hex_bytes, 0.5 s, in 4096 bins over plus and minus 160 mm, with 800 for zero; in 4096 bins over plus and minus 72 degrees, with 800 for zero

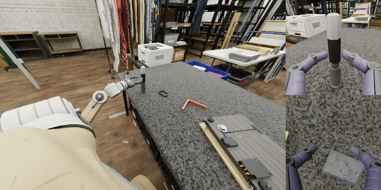R 662 384 -96, 30 95 13, 43 -2 -90, 65, tips 0 -41 146, 0 40 147. L -31 337 615, 58 11 81, 81 0 -59, 26, tips 0 24 143, 0 -19 143. Base. Head 45 39. Camera 1265, 0 63 78, 100 0 0

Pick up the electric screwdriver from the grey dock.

8018048028008008007B28008008008008008007FE8249D38327FC7FA8F380087881D800758830800800800800800
